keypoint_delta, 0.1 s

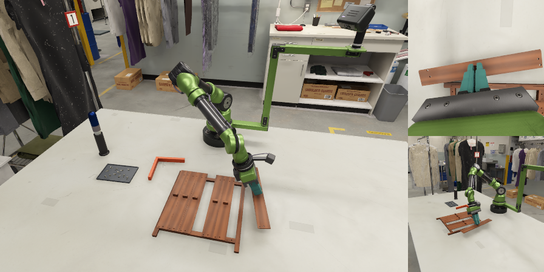R 178 628 582, 42 91 -3, -5 -1 -100, 7. Camera 691, -1 56 83, 100 2 0

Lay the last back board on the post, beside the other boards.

R452499490501500482498500495
